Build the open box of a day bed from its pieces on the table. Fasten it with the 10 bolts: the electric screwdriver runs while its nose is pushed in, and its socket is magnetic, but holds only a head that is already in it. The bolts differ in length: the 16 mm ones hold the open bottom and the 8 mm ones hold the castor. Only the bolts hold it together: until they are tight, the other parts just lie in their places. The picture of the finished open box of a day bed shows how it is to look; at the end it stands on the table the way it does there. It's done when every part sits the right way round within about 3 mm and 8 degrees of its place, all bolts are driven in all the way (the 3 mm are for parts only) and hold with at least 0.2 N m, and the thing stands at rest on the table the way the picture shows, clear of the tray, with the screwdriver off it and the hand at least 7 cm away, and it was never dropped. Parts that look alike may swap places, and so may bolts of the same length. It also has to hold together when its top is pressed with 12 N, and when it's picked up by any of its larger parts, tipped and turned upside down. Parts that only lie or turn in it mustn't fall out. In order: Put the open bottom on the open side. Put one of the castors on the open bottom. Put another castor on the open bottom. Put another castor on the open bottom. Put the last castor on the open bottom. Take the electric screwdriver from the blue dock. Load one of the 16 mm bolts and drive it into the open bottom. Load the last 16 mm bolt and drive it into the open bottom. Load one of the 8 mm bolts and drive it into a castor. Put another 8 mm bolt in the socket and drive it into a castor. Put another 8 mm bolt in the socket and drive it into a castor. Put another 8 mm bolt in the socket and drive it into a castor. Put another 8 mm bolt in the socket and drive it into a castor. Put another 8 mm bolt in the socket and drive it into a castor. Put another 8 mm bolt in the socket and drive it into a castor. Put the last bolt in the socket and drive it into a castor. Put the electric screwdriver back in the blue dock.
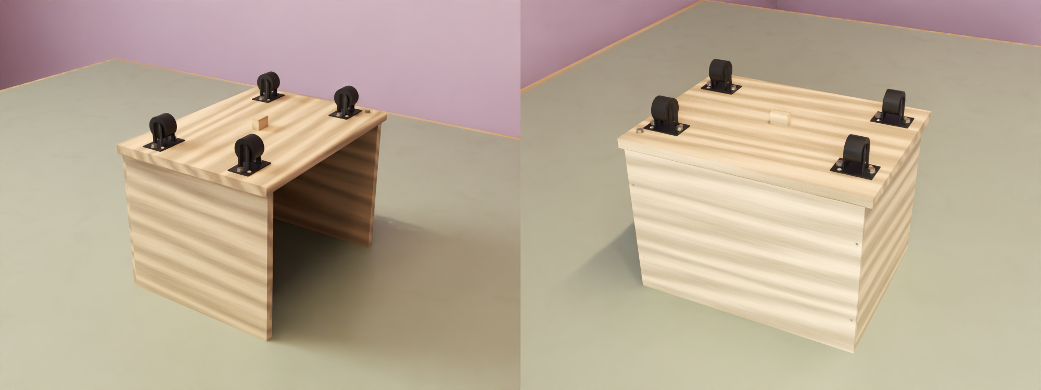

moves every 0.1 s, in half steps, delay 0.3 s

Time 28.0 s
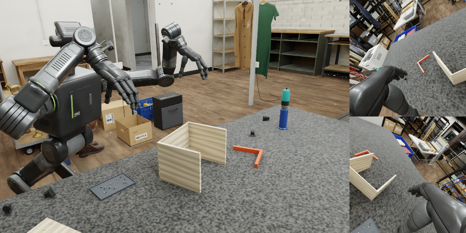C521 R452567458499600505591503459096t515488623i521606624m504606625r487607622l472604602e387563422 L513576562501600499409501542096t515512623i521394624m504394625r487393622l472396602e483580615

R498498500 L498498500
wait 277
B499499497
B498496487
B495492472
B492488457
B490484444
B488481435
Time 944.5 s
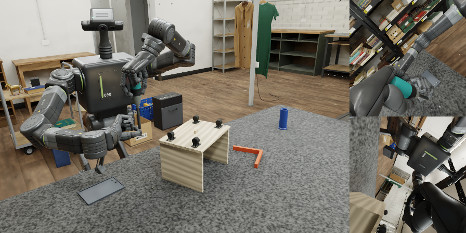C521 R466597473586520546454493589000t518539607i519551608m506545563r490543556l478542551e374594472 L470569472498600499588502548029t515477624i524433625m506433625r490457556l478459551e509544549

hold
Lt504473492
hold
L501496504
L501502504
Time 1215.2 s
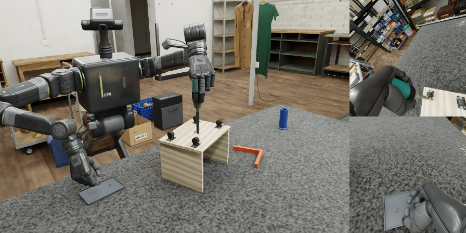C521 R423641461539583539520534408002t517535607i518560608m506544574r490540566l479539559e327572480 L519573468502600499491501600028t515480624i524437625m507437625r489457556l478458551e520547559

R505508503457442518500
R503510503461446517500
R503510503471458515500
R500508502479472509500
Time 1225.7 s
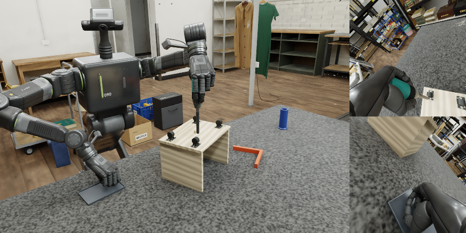C521 R430652464499600505594503467000t517539606i519552608m507544569r490540562l479539556e336574475 L519573468502600499491501600028t515480624i524437625m507437625r489457556l478458551e520547559

Rr500501499
hold
hold
R500496502
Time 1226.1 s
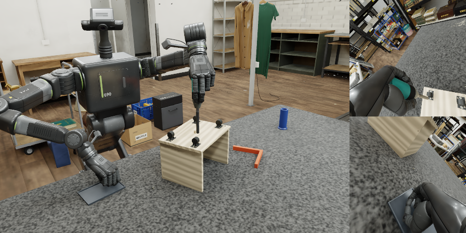C521 R430652464499600505594503467000t517539606i519552608m507544566r490541559l478541554e334578476 L519573468502600499491501600028t515480624i524437625m507437625r489457556l478458551e520547559

R501490504
R500482502
R500476502
R500480502
R498488502
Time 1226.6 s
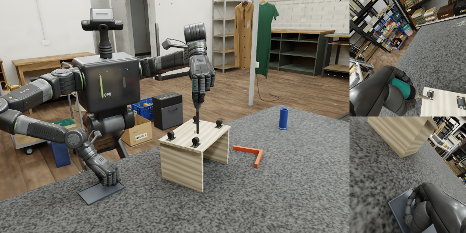C521 R430652464498600505594503467000t517539606i519552608m507544566r490541559l478541553e334577476 L519573468502600499491501600028t515480624i524437625m507437625r489457556l478458551e520547559

Ri501497498
hold
hold
hold
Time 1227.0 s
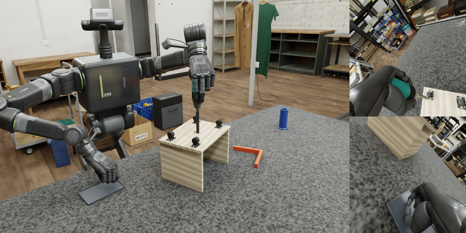C521 R430649464499600505594503467000t517539606i519552608m507544566r490541559l478541553e334576476 L519573468502600499491501600028t515480624i524437625m507437625r489457556l478458551e520547559

Lt500474493
hold
hold
hold
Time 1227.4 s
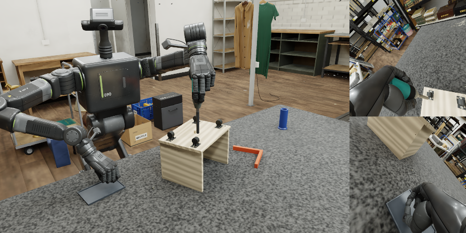C521 R430649464499600505594503467000t517539606i520552608m507544566r490541559l478541553e334576476 L519573468502600499491501600028t515480624i524437625m507437625r489457556l478458551e520547559

hold
hold
Lt501474493
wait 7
R501494504 L495492505500504500500
R503484503504506501500 L481482506500512500500
R505472503513514501500t501502500 L458472512500526500500
R510462500526530504500 L426464517500546500500
R514462499539542508500 L410464518498556500500
R520464498545552510500 L416470517498552500500e485492489
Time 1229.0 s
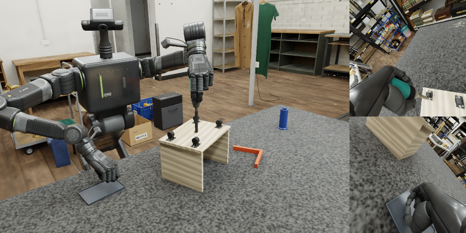C521 R430647464498600507593504464000t517539606i520552608m507544566r490541559l478541553e334576476 L517572468502600499496501600028t515480624i524437625m507437625r489457556l478458551e520547559

R522470499550556511500t500502499i500497497e539488483 L435476513500542500500
R523472501548558512500 L445478512500536500500e483490487
R519478504548558514500 L446484514502534500500
R520466499546558514500 L445474512500534500500
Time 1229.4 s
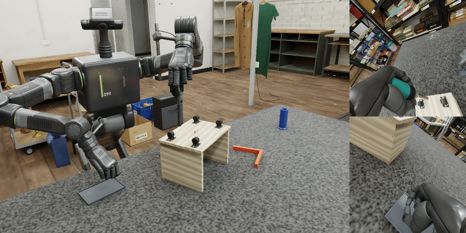C521 R432640465499595532580520443000t518539607i520552608m507544566r490541559l478541553e337573474 L503566469502600498529501596028t515480624i524437625m507437625r489457556l478458551e518546557

R517470502547556516500t500503498i500498500 L444472515498534500500
R517474504549558516500 L444480515500534500500
R517474504547558518500 L446478514500534500500
R517472504548558520500t500503499e531490491 L445480512500536500500
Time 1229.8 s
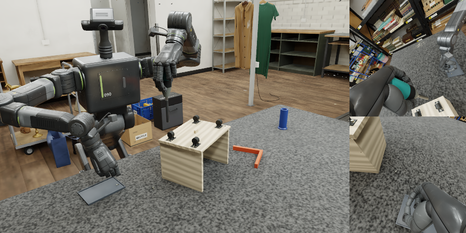C521 R436635467510580559551547428000t518539606i519551606m507544566r490541559l478541553e344572472 L494563470502600498550501587028t515480624i524437625m507437625r489457556l478458551e515544555

R518472506548558520500 L445478510500536502500
R516472507548556522500 L445478512500534500500
R518472508548556522500 L448480514500532500500
R518472506548554524500i500498499 L454488513500528500500
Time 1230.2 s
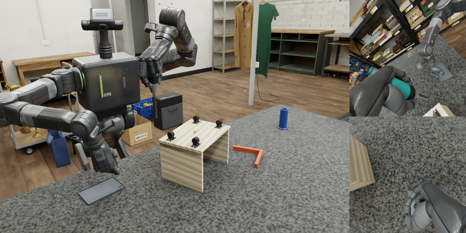C521 R440630469527561575516574434000t518540606i519551607m507544566r490541559l478541553e350571470 L484560470501600497569502573028t515480624i524437625m507437625r489457556l478458551e510543551

R520474508547554526500 L462496513500524500500
R521474510549552528500 L465500510500522500500
R521472512549550528500 L472502511500518500500
R519470512552550529500e526498496 L481510508500512500500
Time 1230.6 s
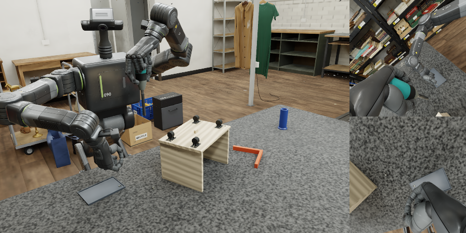C521 R445623470548542577483591461000t518540606i519551607m507544566r490541559l478541553e354571469 L474557471500600497582501557028t515480624i524437625m507437625r489457556l478458551e504542547

R519470510552548531500 L491516506
R521468510555546533500 L499520504
R523466511557544532500 L501518504
R523464511557542534500 L501514504
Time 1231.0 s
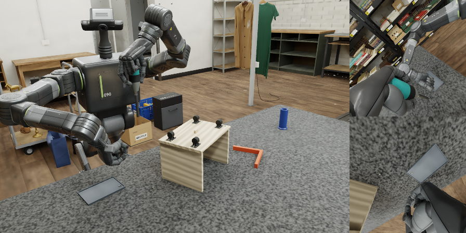C521 R450617472567528569459591503000t518540606i519551607m507544566r490541559l478541553e359571468 L469559471500600497588501548028t515480624i524437625m507437625r489457556l478458551e502543545

R523462511557538534500 L499510504
R525462513559534534500 L499508504
R525462513561530533500e531508499 L501506504
R527466510561526535500
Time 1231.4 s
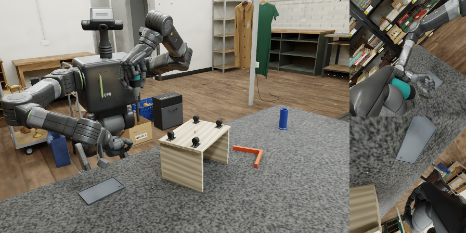C521 R456610472580522556448571548000t518540606i519551607m507544566r490541559l478541553e363571468 L469563471500600497588501548028t515480624i524437625m507437625r489457556l478458551e504546545

R526466508563524535500
R527466510563520533500
R523466509556514528500
R516466509539508520500
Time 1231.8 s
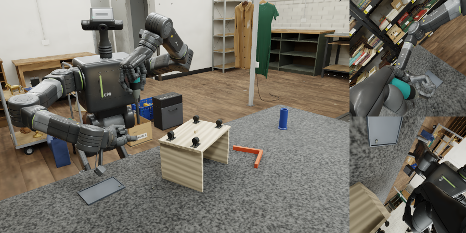C521 R461603472585520548448532579000t518540606i519551607m507544566r490541559l478541553e369573467 L469565471500600497588501548028t515480624i524437625m507437625r489457556l478458551e505548546

R510474506523506511500
R503482505
hold
hold
